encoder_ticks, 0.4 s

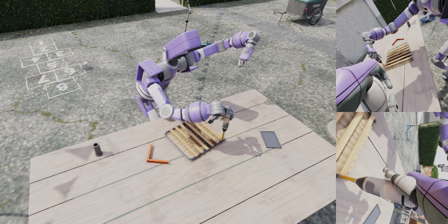R joints 103 22 -45 68 95 -79 -119, 660 -18 191, 64 43 -64, -67 72 -18, 0, tips 72 92 78, 21 33 81, 4 36 71, -12 43 47. L joints 151 77 -89 82 -51 103 120, 431 389 314, 0 0 -100, -19 98 0, 5, tips 18 -33 106, 18 -61 108, 6 -44 75, -10 -40 66. Torso joints 321. Base. Camera 1062 -961 1063, -55 53 -64, 70 72 -1
3224,2296,1531,2826,3125,1154,699,0,72,92,78,21,33,81,4,36,71,-12,43,47,3762,2925,1038,2980,1466,3223,3412,5,18,-33,106,18,-61,108,6,-44,75,-10,-40,66,321,0,0,2048

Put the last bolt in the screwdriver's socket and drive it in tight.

3228,2290,1531,2816,3125,1152,697,0,65,95,81,21,32,74,5,37,64,-13,45,46,3762,2926,1038,2980,1466,3223,3412,5,18,-32,106,18,-61,108,6,-44,75,-10,-40,65,321,0,0,2048
